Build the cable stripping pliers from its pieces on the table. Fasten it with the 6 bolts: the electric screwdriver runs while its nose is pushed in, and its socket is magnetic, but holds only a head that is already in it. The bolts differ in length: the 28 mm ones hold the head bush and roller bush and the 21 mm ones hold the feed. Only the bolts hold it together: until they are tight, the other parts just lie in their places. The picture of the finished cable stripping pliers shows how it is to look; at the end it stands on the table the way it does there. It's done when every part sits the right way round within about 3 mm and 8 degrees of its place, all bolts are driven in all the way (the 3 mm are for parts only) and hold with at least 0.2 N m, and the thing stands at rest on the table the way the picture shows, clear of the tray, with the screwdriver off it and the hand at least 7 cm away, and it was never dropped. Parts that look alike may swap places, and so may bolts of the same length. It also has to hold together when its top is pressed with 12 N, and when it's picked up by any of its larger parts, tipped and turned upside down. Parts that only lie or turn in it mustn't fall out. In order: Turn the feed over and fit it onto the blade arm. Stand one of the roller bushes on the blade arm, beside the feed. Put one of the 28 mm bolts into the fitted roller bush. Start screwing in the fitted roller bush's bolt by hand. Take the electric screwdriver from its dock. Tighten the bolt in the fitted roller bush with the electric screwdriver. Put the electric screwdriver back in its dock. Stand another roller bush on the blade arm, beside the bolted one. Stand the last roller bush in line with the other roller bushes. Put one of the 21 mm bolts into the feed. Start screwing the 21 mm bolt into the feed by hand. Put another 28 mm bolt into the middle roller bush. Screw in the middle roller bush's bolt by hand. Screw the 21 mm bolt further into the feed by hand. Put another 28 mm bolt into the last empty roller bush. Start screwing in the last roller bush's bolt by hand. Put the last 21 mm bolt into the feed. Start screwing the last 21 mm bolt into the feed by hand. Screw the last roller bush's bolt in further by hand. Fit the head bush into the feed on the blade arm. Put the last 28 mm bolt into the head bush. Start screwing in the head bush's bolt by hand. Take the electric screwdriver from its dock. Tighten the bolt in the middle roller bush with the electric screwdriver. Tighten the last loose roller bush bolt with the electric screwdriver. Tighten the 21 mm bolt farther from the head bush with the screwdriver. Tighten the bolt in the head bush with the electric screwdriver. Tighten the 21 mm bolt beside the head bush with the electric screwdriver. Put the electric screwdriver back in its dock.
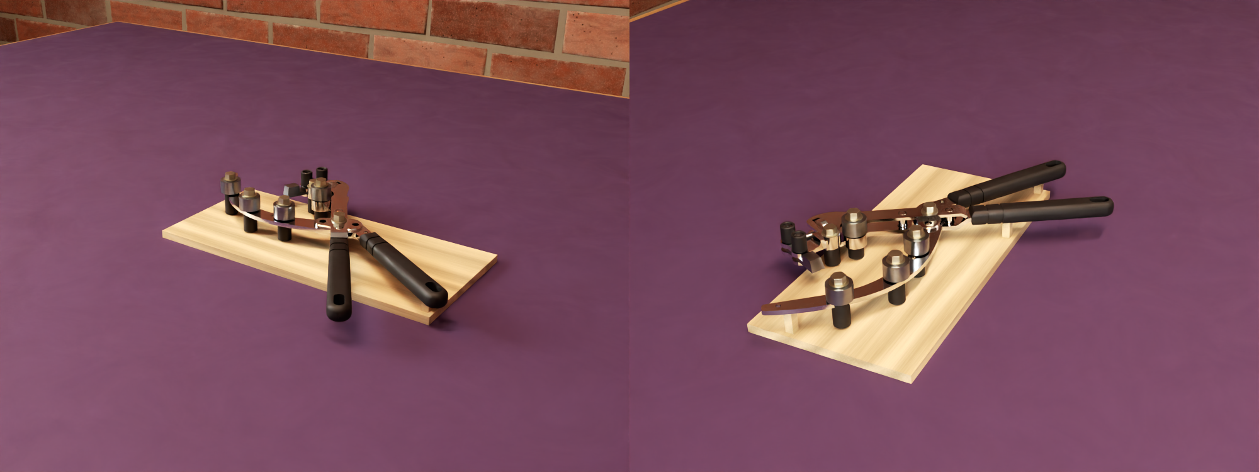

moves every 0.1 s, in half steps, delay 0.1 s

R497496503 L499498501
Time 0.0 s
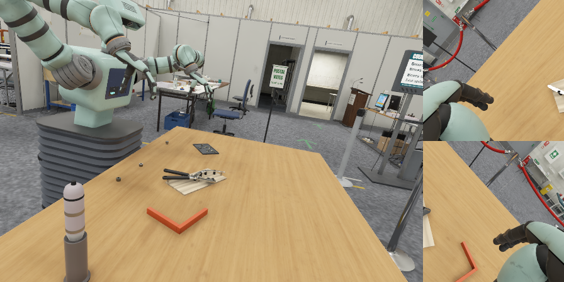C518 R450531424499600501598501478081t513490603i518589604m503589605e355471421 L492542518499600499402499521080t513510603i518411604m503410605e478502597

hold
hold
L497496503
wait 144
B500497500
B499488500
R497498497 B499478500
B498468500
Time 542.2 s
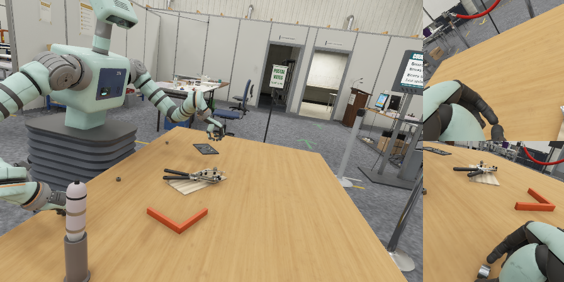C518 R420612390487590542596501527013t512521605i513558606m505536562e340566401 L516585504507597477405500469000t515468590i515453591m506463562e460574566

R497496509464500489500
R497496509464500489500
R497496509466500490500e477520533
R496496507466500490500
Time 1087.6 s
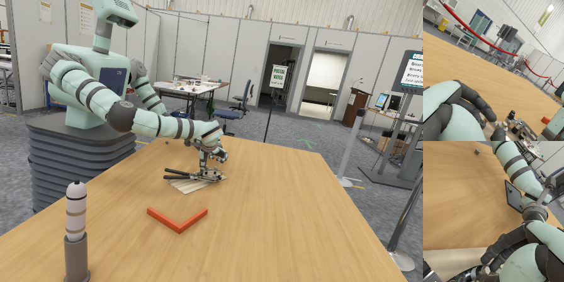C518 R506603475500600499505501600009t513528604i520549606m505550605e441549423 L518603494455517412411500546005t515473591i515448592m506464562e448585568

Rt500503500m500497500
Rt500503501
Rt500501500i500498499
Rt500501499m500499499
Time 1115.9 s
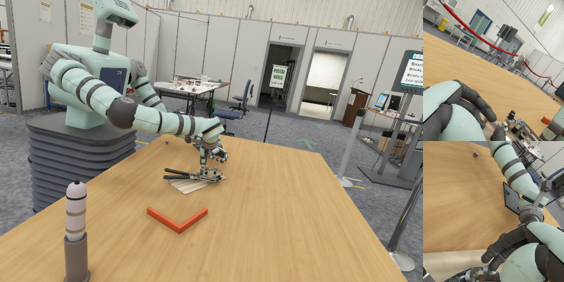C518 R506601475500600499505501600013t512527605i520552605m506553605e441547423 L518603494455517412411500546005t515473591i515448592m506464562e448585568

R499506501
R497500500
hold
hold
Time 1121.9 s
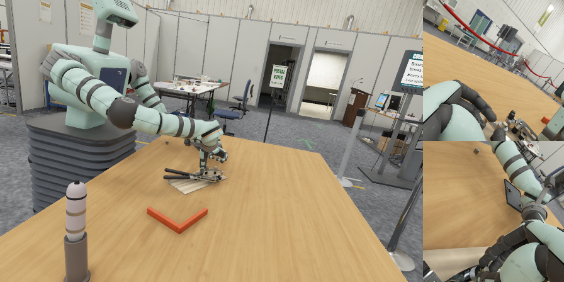C518 R506603475500600499512501599004t513530604i520547605m505547605e440546421 L518603495455517412411500546005t515473591i515448592m506464562e448585568

R496498499500566500500t500503499i500498499m500499499
R496498499500584500500e483464457
R497498500500588500500t501504499i499496499m500497499
R496498499500588500500
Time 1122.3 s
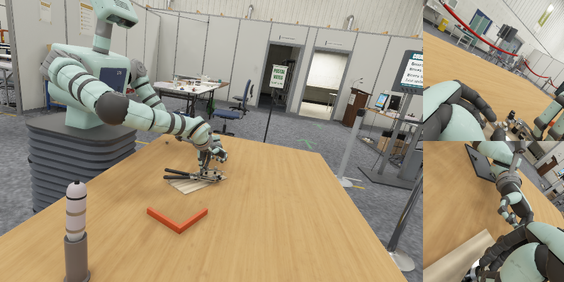C518 R506603474498600498565502576002t512532604i520546605m506547605e437538413 L518603495455517412411500546005t515473591i515448592m506464562e448585568

R494498500500588500500
R496500502500592500500
R499500501501594499500
R497500500500596497500
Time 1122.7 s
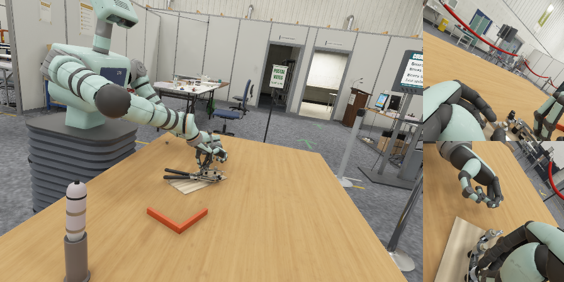C518 R505603474498600501598502517001t512532604i520544605m505547605e438537414 L518603495455517412411500546005t515473591i515448592m506464562e448585567

R497500500499596499500
R497500503500594500500t501501500i500499500m500499500
R499498504497578500500
R499498504497558500500i499500500m500501500
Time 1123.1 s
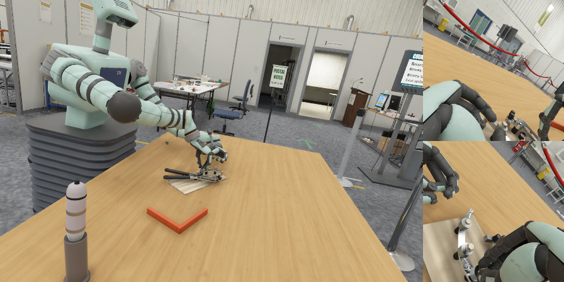C518 R504603474499600502588502452000t513532604i520544605m505545605e443542424 L518603494455517412411500546005t515473591i515448592m506464562e448585567

R499498501497534500500t499500500i499500500
hold
R497498500500502500500
Ri501500500
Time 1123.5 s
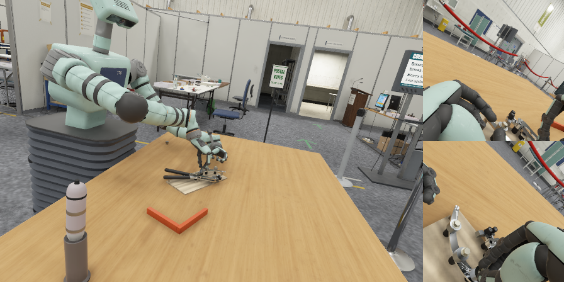C518 R504603474499600501579502439001t512532604i519544605m505546605e445542428 L518603495455517412411500546005t515473591i515448592m506464562e448585567

Rt501500500
hold
R496500502
hold
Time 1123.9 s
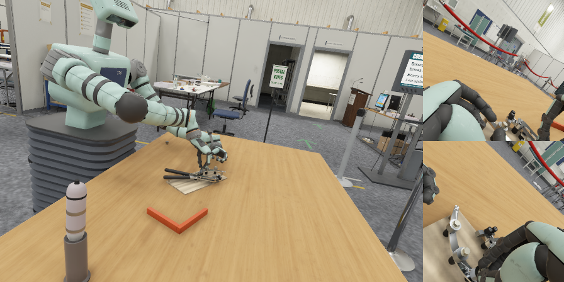C518 R504603474499600501579502439001t513532604i520544605m505546604e445542428 L518603495455517412411500546005t515473591i515448592m506464562e448585568

R494498503i500502500m500500501
hold
hold
hold
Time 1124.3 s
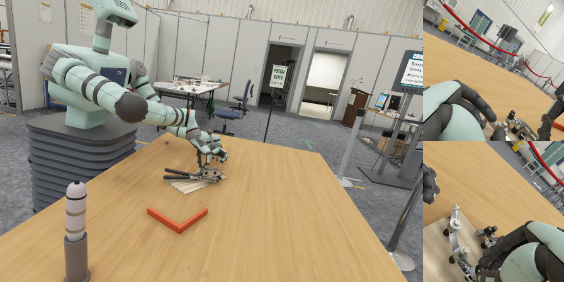C518 R504603474499600501579501439002t513532604i520546605m505547605e445542428 L518603494455517412411500546005t515473591i515448592m506464562e448585567

Rt500498500i500502500m500501500
Rt500496500i500505500m500504500
Rt500495500i500506500m500506500
Rt500496500i500505500
R497498500i500503500m500504500
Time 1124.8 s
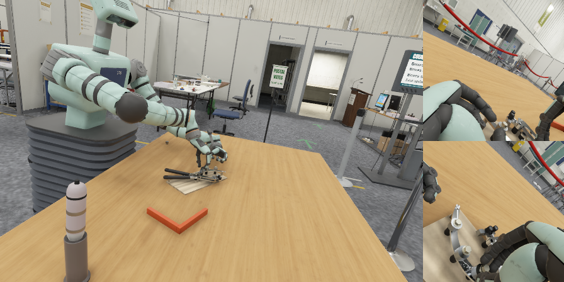C518 R504603474499600501579502439012t513527604i520551605m505552605e445542428 L518603495455517412411500546005t515473591i515448592m506464562e448585567

Rm500501500
R497494500
R499488501
R499482501
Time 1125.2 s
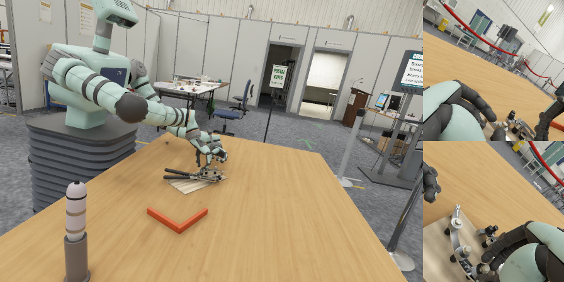C518 R504602474499600502579502439014t513526604i520553605m505553605e445542428 L518603495455517412411500546005t515473591i515448592m506464562e448585568

R497478500
R497482500
R497488500
hold
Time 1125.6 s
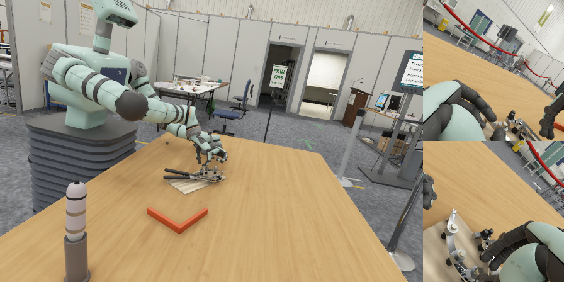C518 R504599474499600502579502439014t513526604i520553605m505553605e445540427 L518603495455517412411500546005t515473591i515448592m506464562e448585568

hold
hold
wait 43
Re497512503
Re489544503
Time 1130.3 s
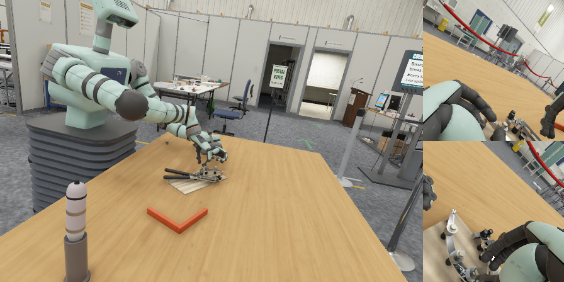C518 R504599474499600501579502439014t513526604i520553605m505553605e445541427 L518603495455517412411500546005t515473591i515448592m506464562e448585567

Re479574508
Re475584515
Re473582524
Re470580532
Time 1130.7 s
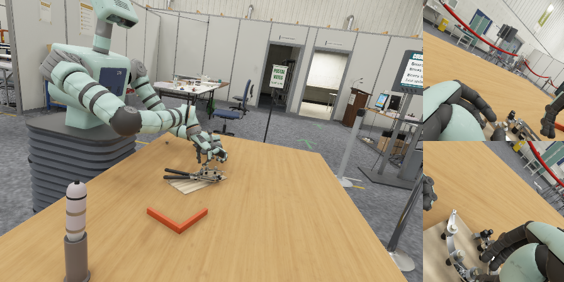C518 R504599475498600502579502439014t513526604i520553605m505553605e439558430 L518603494455517412411500546005t515473591i515448592m506464562e448585567

Re470574538
Re480548530
hold
hold
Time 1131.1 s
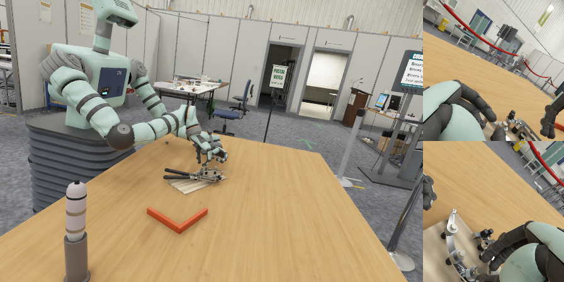C518 R504599475498600502579502439014t513526604i520553605m505553605e435568435 L518603495455517412411500546005t515473591i515448592m506464562e448585567

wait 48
Rt500498500i500501500m500501500
Rt500497500i500503500m500503500
R497496500500498500500t500497500 L497494503501502499500
R494492503501492499500 L496490510506508497500
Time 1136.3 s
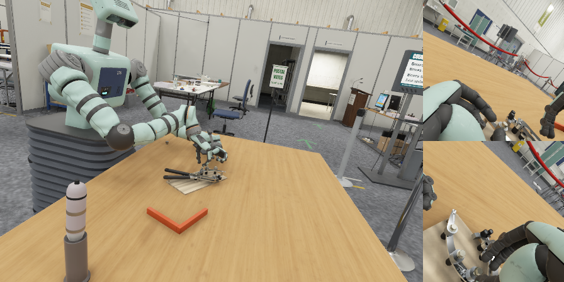C518 R504599475499600501579502439017t513524604i520554605m505554605e435568435 L518603495455517412411500546005t515473591i515448592m506464562e448585568

R490486505504484496500 L496486516510514495500
R488482508508476494500 L495484523514522491500
R485478508510470495500 L493482529517526488500
R483478509511468494500 L493484531518528487500
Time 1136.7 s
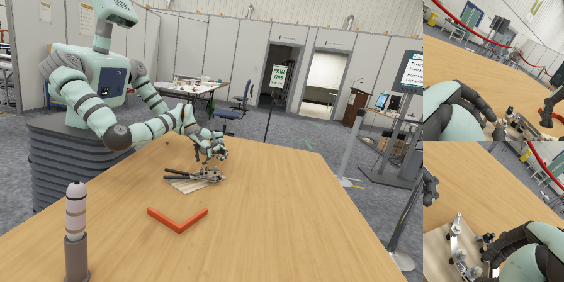C518 R502597476502600506587501452020t513523604i520556605m505556605e432568429 L517601499445527421418500557005t515473591i515448592m506464562e453581571

R483478509513468495500 L491486533516530485500
R483480509511466497500 L491490533516530485500
R483482509511466497500 L493492531516528485500
R486484509513466498500 L491494530515528484500
